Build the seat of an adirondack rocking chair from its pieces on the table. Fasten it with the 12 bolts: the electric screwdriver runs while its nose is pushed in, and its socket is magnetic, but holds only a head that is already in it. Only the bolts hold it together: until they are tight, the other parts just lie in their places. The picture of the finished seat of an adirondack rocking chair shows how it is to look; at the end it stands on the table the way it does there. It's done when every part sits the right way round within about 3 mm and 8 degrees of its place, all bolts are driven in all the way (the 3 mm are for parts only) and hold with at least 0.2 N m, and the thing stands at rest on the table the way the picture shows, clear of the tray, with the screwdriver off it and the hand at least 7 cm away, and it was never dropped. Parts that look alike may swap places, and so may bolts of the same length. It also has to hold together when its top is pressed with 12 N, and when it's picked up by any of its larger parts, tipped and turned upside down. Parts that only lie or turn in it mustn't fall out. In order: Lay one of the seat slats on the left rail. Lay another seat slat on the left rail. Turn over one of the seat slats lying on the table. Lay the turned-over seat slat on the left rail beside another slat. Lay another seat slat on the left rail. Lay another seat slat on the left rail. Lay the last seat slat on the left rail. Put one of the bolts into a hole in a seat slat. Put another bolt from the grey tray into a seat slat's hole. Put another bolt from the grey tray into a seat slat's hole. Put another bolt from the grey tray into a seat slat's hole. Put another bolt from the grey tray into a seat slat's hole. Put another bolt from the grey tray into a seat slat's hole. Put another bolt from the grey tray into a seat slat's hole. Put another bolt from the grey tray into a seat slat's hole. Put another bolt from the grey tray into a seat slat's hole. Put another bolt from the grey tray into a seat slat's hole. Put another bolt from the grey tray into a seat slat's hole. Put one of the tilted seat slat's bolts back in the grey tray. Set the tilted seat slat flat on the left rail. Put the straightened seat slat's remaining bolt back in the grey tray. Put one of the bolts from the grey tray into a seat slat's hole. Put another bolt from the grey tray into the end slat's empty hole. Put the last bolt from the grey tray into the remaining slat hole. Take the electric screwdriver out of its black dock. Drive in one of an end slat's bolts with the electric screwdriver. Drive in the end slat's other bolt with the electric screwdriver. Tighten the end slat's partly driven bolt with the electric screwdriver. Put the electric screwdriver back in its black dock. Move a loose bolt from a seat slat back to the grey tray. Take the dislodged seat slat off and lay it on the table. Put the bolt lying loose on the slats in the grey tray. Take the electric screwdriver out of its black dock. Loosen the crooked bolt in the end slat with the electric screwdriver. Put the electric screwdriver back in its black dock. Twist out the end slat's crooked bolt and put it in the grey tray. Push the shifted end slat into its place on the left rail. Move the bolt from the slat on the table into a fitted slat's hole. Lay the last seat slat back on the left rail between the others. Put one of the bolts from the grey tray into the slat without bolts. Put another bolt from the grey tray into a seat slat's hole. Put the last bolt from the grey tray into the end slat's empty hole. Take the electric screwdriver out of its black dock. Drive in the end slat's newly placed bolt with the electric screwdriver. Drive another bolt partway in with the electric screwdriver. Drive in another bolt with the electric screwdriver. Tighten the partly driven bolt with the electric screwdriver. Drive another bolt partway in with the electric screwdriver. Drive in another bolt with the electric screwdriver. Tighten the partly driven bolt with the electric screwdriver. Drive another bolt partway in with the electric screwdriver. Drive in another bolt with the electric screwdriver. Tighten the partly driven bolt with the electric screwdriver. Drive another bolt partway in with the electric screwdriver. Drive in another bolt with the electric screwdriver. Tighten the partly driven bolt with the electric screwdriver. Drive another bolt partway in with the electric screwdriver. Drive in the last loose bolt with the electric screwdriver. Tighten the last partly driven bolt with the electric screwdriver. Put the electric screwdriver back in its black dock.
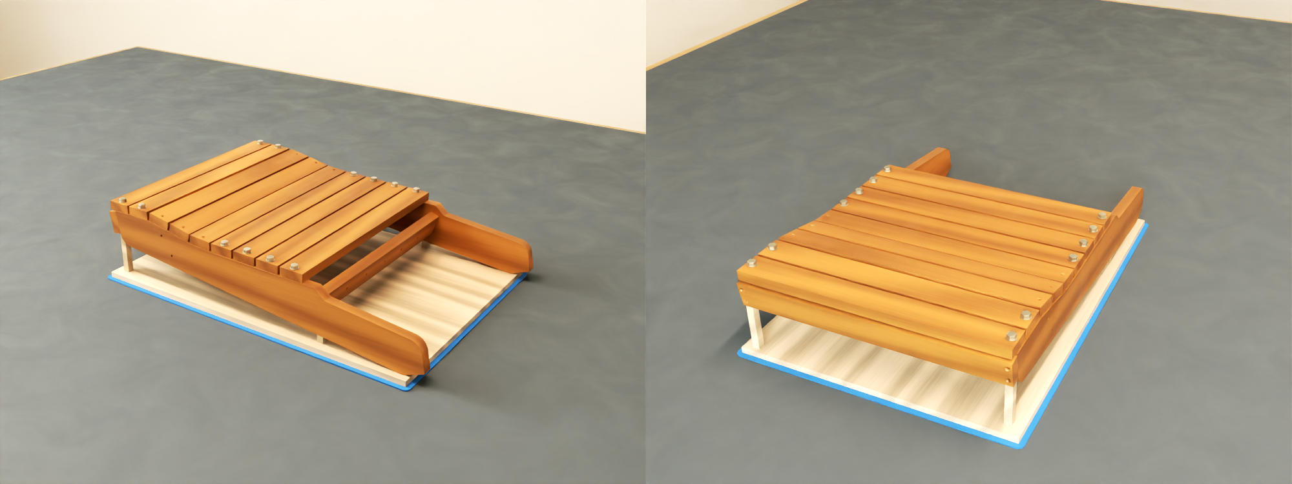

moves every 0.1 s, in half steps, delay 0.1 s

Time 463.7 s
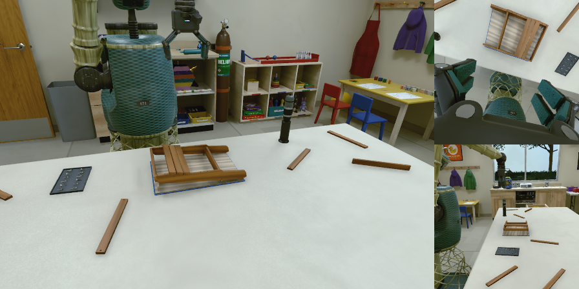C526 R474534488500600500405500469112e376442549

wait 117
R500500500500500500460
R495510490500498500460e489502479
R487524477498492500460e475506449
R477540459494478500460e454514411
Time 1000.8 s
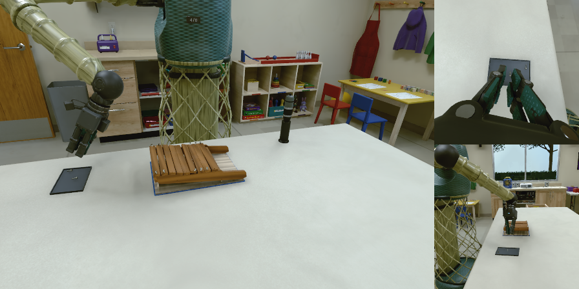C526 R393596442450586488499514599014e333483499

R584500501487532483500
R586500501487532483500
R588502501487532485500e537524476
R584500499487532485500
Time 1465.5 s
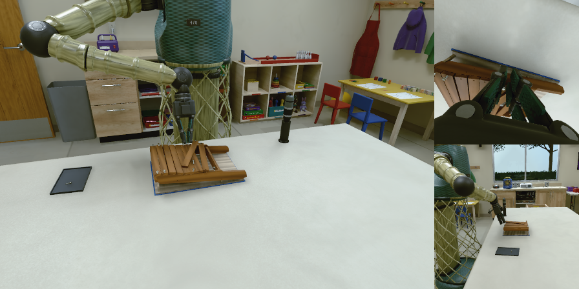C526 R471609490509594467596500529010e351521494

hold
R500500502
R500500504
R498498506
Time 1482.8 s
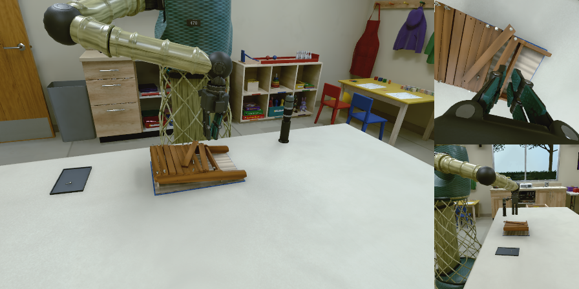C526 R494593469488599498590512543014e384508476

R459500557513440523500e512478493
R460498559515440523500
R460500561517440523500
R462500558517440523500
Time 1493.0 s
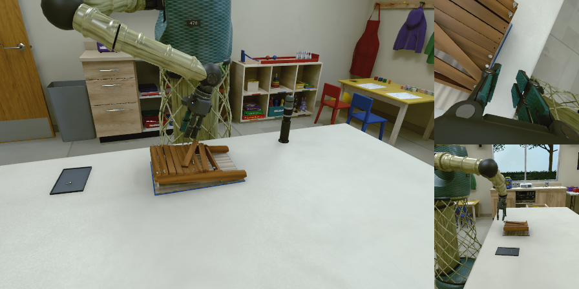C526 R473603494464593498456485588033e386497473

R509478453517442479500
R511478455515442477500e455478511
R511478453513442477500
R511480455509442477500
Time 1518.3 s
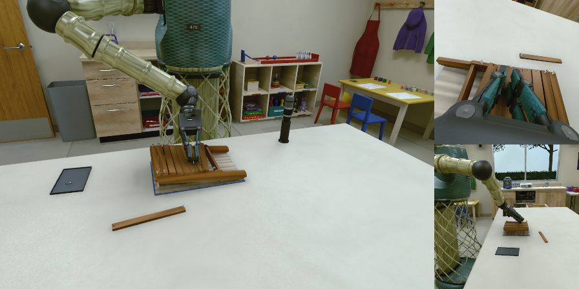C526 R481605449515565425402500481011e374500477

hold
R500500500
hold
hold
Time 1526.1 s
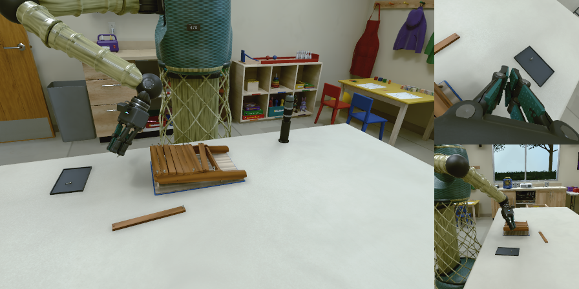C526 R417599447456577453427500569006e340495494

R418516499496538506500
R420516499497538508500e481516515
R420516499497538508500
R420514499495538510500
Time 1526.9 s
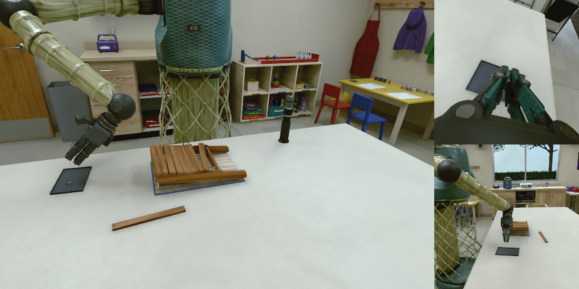C526 R382608446429568481474499597006e333502501

R488536499
R498516500
hold
hold
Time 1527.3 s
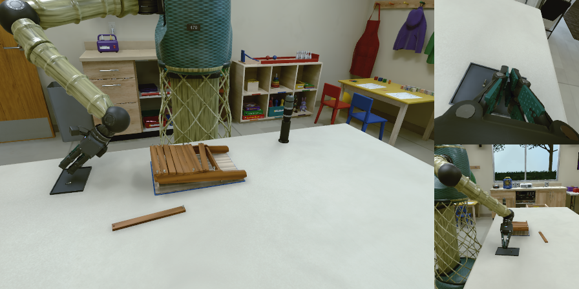C526 R377616446427567484478500598006e333506501

hold
hold
hold
hold
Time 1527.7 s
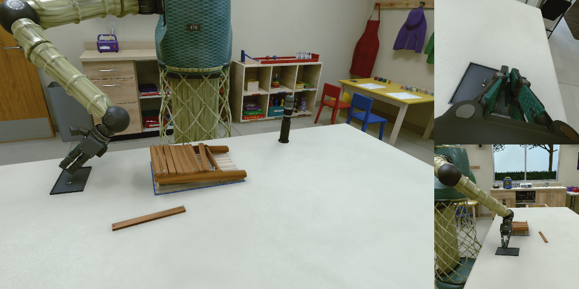C526 R377616446427567484478500597006e333505501

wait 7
R502502500
R502506500
R500510500
R500510500
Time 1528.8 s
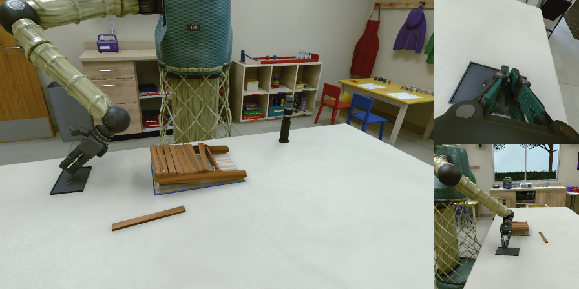C526 R377616446427567484478500597006e334506501

R500510502
R502508502
R502506500
R502504500
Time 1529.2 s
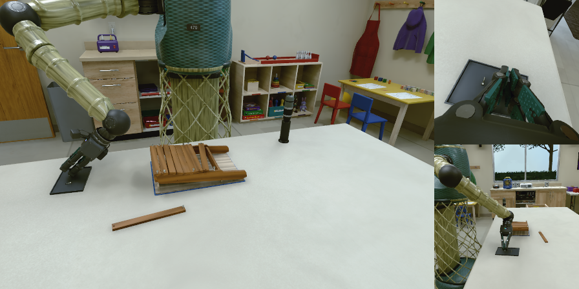C526 R377619447427567484478499597006e334507500

R502504500
R500504500
R500500500
hold
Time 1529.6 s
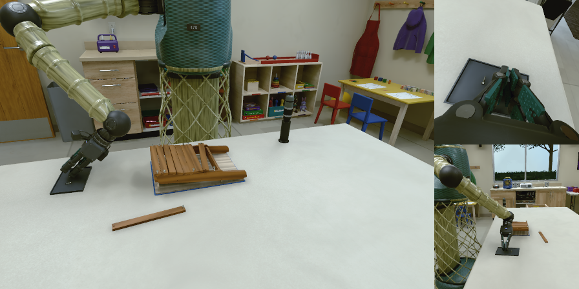C526 R377619447427567484478500597006e335507500

hold
hold
hold
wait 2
R500500500500500500514
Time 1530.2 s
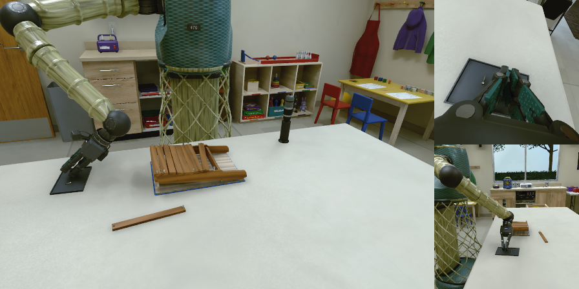C526 R377619447427567484478500597006e335507500

R500500500498500500507
hold
R502498500500500500500
R502498500
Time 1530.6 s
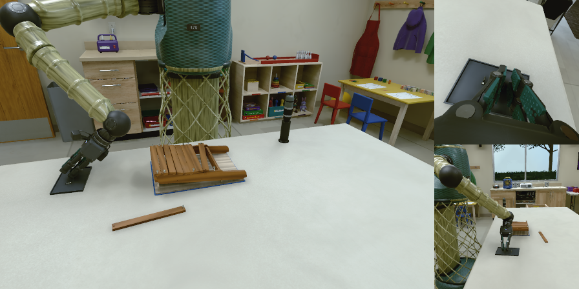C526 R377620446427567483478500597013e335507500

hold
R500496502
R500492502
R500490500502500494500
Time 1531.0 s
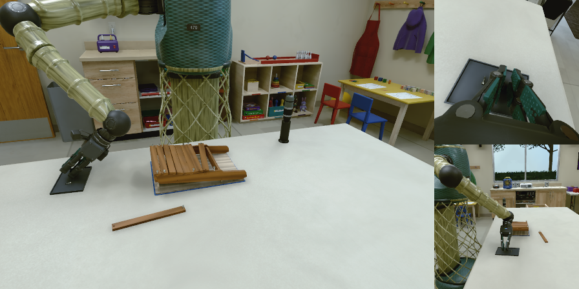C526 R377619447427567483478500597013e334507500

R498490498503500484500
R494490498505500476500
R492490500506500474500
R494490498505500478500
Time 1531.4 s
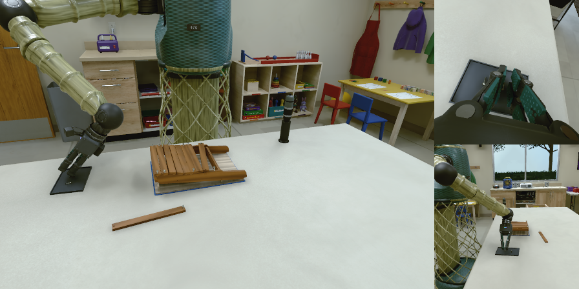C526 R376617446437576485478500597013e329504504

hold
hold
R502500500502500500500
hold
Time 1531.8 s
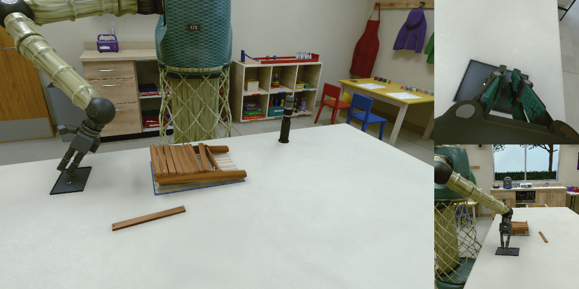C526 R376616446442581486478501597013e325502508

hold
hold
hold
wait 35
R502488502
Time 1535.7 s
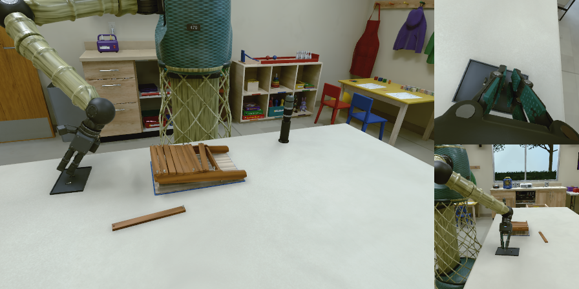C526 R376616446443581487478500598013e325502508

R502468502
R516450507e490484507
R537440514502498500500
R559446522506494498500
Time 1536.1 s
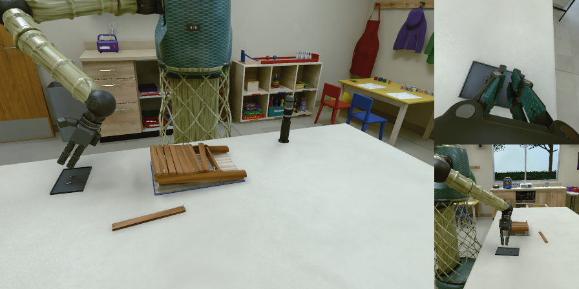C526 R378609447443581487477500597013e324500508

R580462531508490498540
R595474538512486497540e532498470
R597476540514482495540
R597476540516482493521
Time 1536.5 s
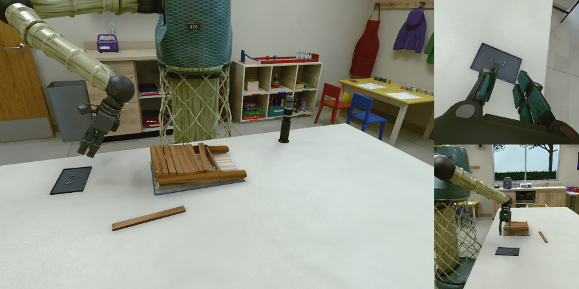C526 R395600454446583487469494595053e328497504

R595478540516480495500e540502465
R597478538516480495500
R596480536516480493500
R596478536514480493500e548500463
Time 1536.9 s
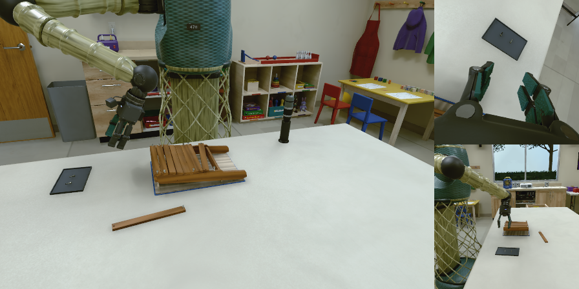C526 R416596462452587489454486588060e336497497

R595478538514478493500
R593478538514478493500
R596474536514480493500e556500466
R597476538514480493500
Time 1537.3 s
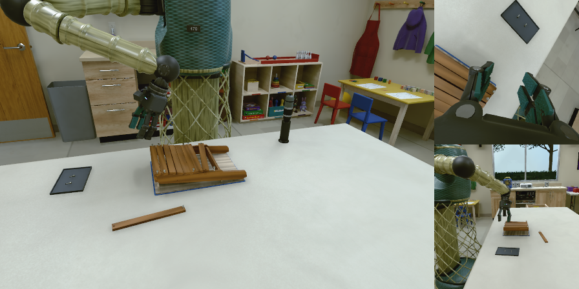C526 R436591470458590490440480578060e348496489

R594478536512478493500
R595480538511478491500e564504468
R597478540511478491500
R595476540511478491500e568506472
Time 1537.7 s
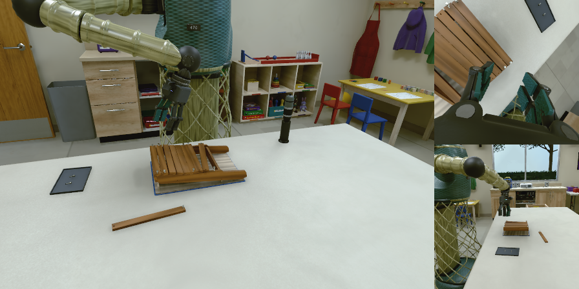C526 R455587477463593491429478567060e361496481

R595474538510478493500
R593478538510478493500e573506477
R597476538509476491500
R595480538509478491500e575506481
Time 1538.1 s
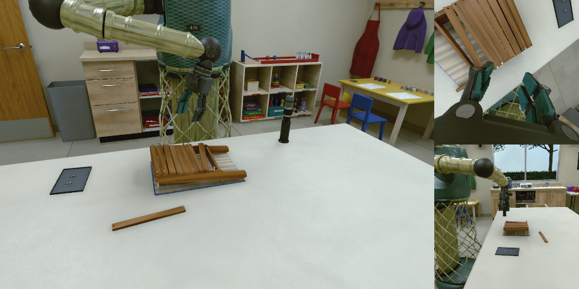C526 R478581487470595493416477550060e377497475

R595482538509478491500
R594480536509476491500e577506485
R597478538507476492500
R595478540507476492500e580506491
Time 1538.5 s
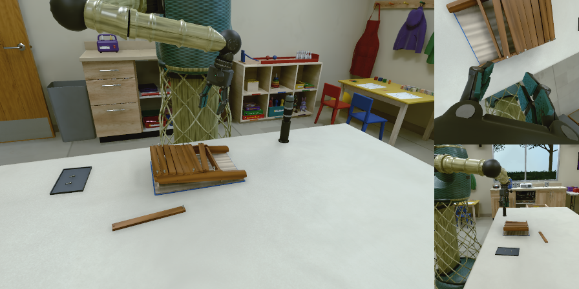C526 R498577495477597495408480533060e395498471

R595478538507476492500
R593480538507478490500
R591480538505478490500e576506497
R593478538505476490500
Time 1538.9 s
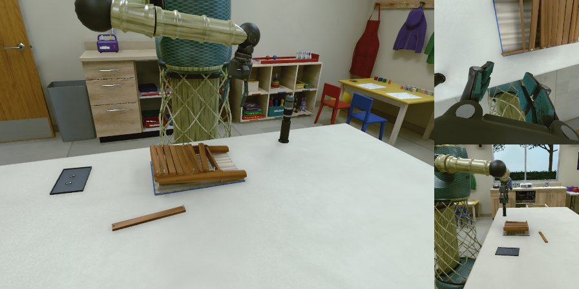C526 R516573502482598496403483517060e413498470

R595476540505476492500e582506505
R597476538505476492500
R597482540505476490500
R595480538503476490500e579504513
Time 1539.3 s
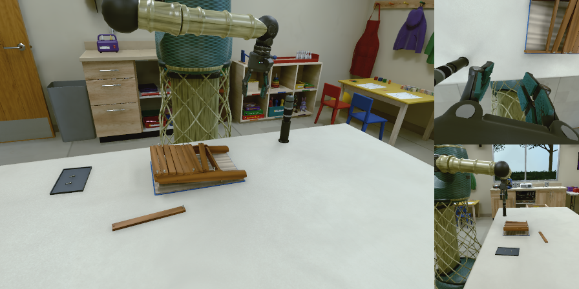C526 R539567512490599498401490497060e431499470

R595476538503476490500
R595478538503478490500
R597478538503480492500e581500521
R590480536502484492500
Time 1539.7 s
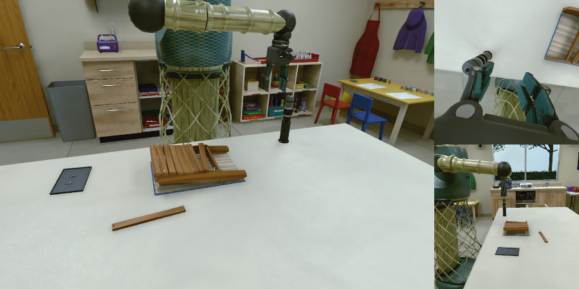C526 R560562520497600500402497479060e449498474

R586484537500488494500
R566498530500494496500
R541518519e537516516
R516522507
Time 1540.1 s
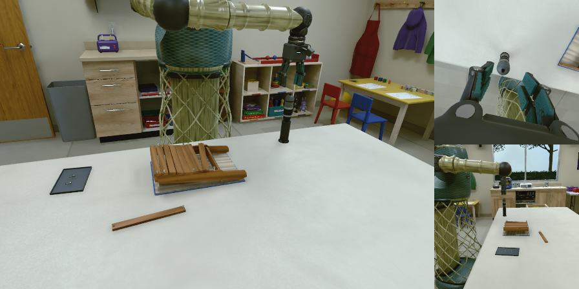C526 R575560526499600500404499472060e465498479

R504512500
hold
hold
hold
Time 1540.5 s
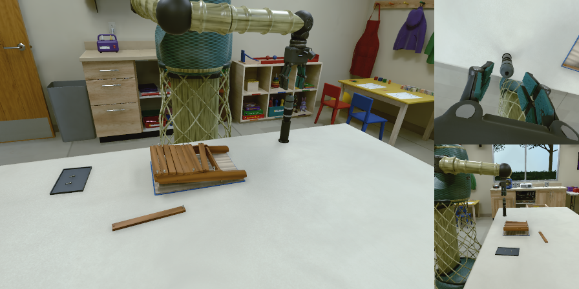C526 R578563527500600500404500472060e467500480

hold
hold
hold
hold
hold
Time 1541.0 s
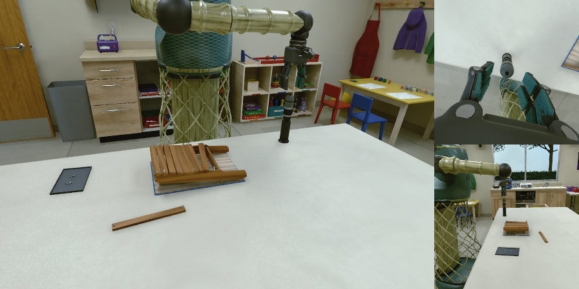C526 R578563527500600500404500472060e467500480

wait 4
R500506500
R498524498
R498546498500498500500
R498568498
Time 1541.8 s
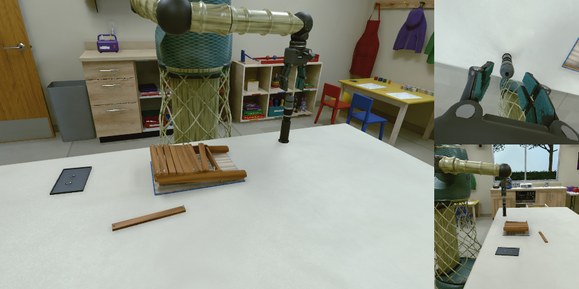C526 R578565527500600500404500472060e467501480

R498580500500500500488e498544508
R500578500
R500566502
R500550502
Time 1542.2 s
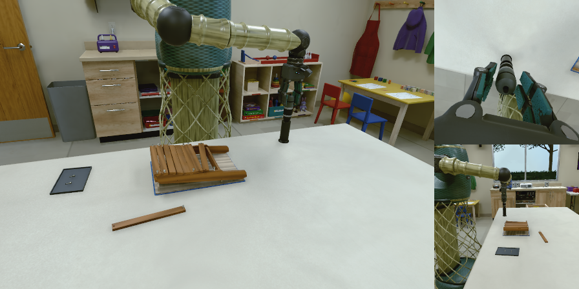C526 R577581527500600500404500472047e467509482

R500532502
R500514500
hold
hold
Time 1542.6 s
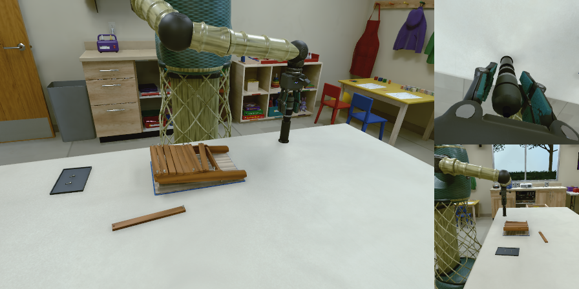C526 R577589527500600500404500472048e467513483

R500500500500500500460
R500500500500500500460
R500500502500500500460
R498500502500500500490
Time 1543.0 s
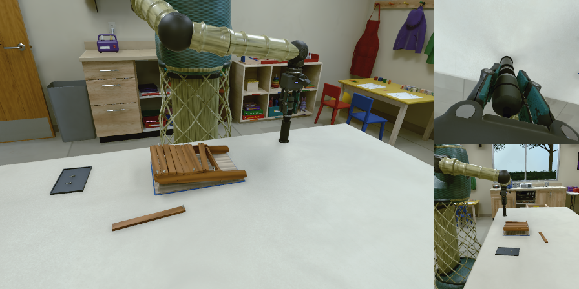C526 R578589527500600500404500472035e467513483

R498500502500500500490
R498500502500500500490
hold
hold
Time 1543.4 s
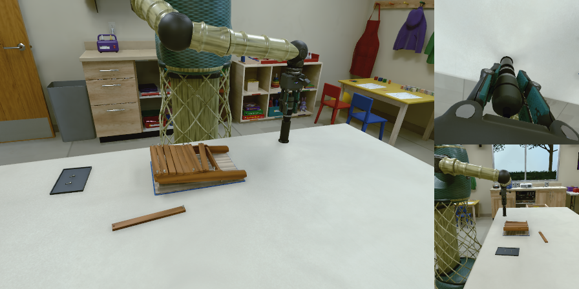C526 R577589527500600500404500472035e467512482

R500500500
hold
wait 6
R500498502
R500482500
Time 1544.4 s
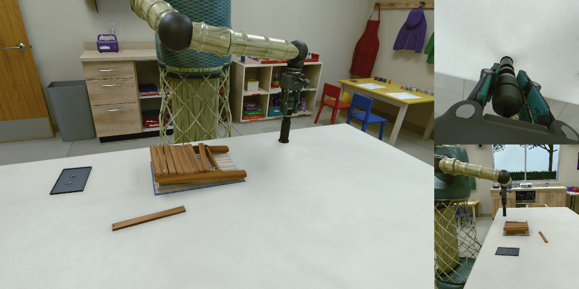C526 R577589527500600500404500472035e467512483

R500460500e498486496
R498430500
R498412502
R500398500e499450490
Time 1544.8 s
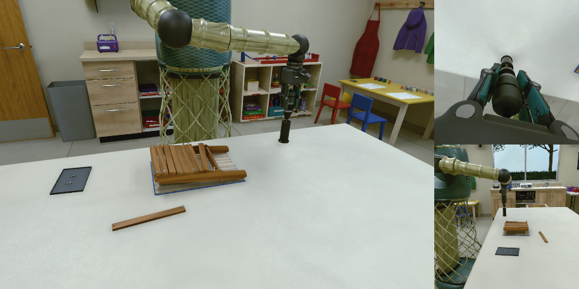C526 R577581527500600500404500472035e467509482

R496400500
R469414492
R441436480
R416464469e418486469
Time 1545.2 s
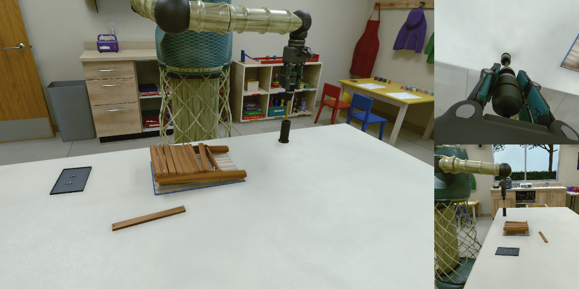C526 R576563527500600500404500472035e464499479

R404490466
R400506468
R400508470e398502478
R400508470
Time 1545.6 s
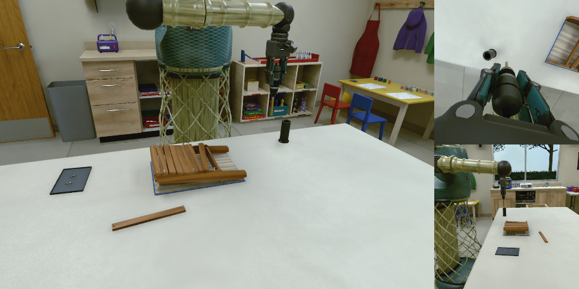C526 R558557521501600500404501472035e445496472

R400508468
R398508468e393502491
R398508468
R398508470e390502501
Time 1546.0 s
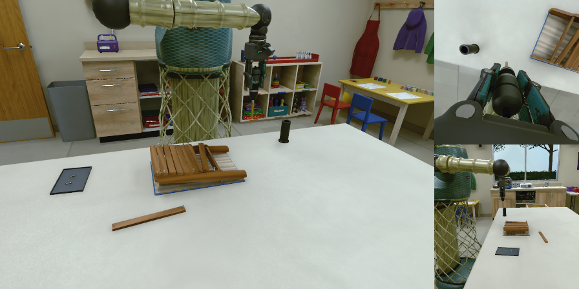C526 R534559513501600500404501472035e422497469

R398506470
R400508470e388498511
R400508468
R400508470e387498523
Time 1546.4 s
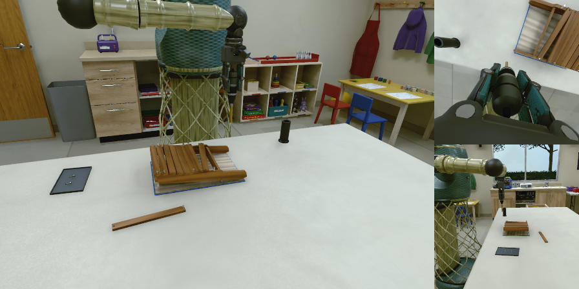C526 R515561508501600500404500472035e398497471

R402506470
R406512472e396498531
R412518475
R439524484
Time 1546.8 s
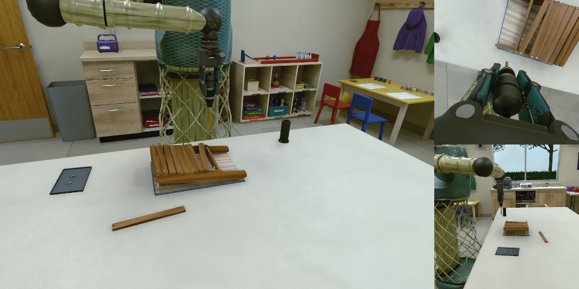C526 R491563500501600500404501472035e373496477

R469530490
R494524496
hold
hold
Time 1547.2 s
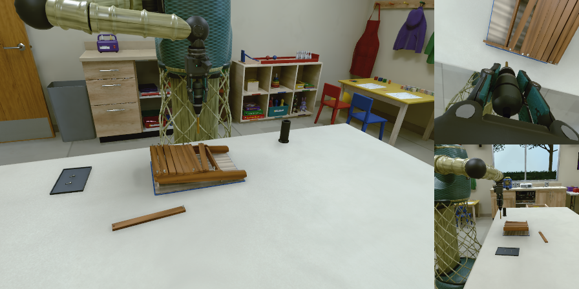C526 R482569498500600500404500472035e364498480

hold
hold
hold
R500498502
